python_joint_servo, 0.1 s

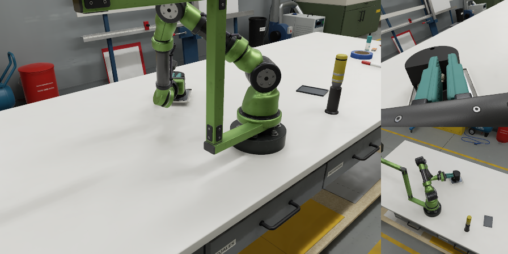R joints -53 48 -22 128 -116 86 -31, 403 -4 869, 65 -76 -2, -76 -65 0, 13. Camera -573 751 1269, 69 -58 -44, -65 -76 -2
arm.servo_j([-0.921, 0.832, -0.390, 2.229, -2.032, 1.500, -0.539])
arm.gripper.move(0.013)

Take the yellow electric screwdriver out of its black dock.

arm.servo_j([-0.902, 0.762, -0.399, 2.207, -1.869, 1.541, -0.679])
arm.gripper.move(0.053)
